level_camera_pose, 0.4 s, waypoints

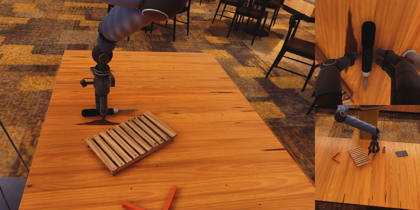R -173 683 875, -3 100 -1, -26 0 97, 46, tips 0 -35 177, 15 33 178, -15 33 178. Base. Camera 708, 6 58 81, 100 -10 0
R457671469497600499474500597046t500500500i500500500m500500500 B500500500

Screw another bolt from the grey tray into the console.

R458672468497600499474500597046
